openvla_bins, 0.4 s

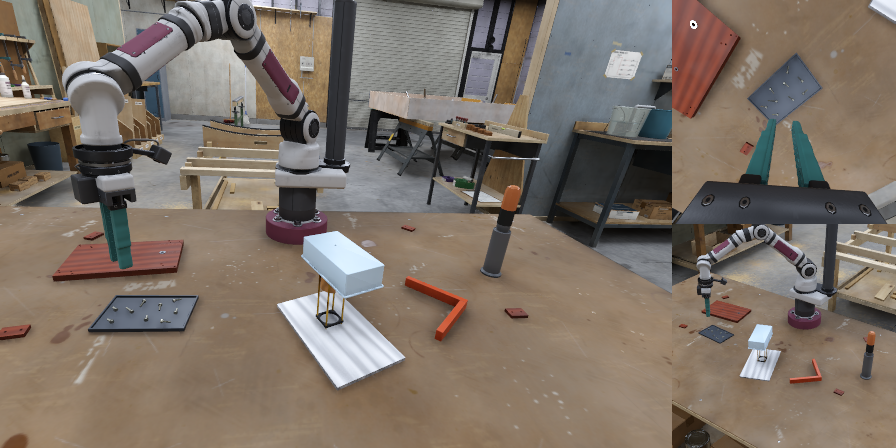R -338 51 552, -8 93 37, 76 30 -57, 23. Camera 407, 7 -92 -38

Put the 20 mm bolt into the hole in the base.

125 141 137 120 209 166 33
